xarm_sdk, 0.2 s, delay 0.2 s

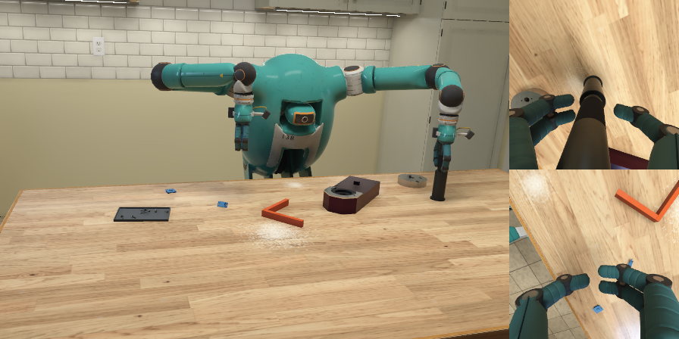R 447 -301 152, 0 1 -100, 95 -31 -1, 10, tips 0 -14 130, 12 13 131, -12 13 131. L 578 332 105, 1 0 -100, 90 -44 1, 50, tips 0 34 132, 12 -33 133, -12 -32 133. Base. Camera 1914 -670 527, -92 26 -28, 26 97 4
right.set_servo_cartesian([446.5, -301.0, 151.8, -179.6, -0.4, 72.1])
right.set_gripper_position(70)
right.move_thumb(0.0, -14.3, 129.6)
right.move_index(11.5, 13.2, 130.7)
right.move_middle(-11.5, 13.1, 131.1)
left.set_servo_cartesian([578.4, 331.7, 104.6, 179.7, -0.5, 64.0])
left.set_gripper_position(335)
left.move_thumb(0.0, 34.1, 131.6)
left.move_index(11.5, -33.5, 132.8)
left.move_middle(-11.5, -31.9, 132.6)
base.move(0.0, 0.0, 0.0)

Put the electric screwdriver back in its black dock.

right.set_servo_cartesian([446.1, -300.6, 152.3, -179.6, -0.4, 72.1])
right.set_gripper_position(71)
right.move_thumb(0.0, -14.5, 129.7)
right.move_index(11.5, 13.3, 130.6)
right.move_middle(-11.5, 13.2, 131.0)
left.set_servo_cartesian([577.0, 333.0, 104.4, 179.6, -0.5, 64.1])
left.set_gripper_position(356)
left.move_thumb(0.0, 35.7, 132.1)
left.move_index(11.5, -35.3, 133.5)
left.move_middle(-11.5, -34.5, 133.3)
base.move(-0.1, 0.1, 0.0)
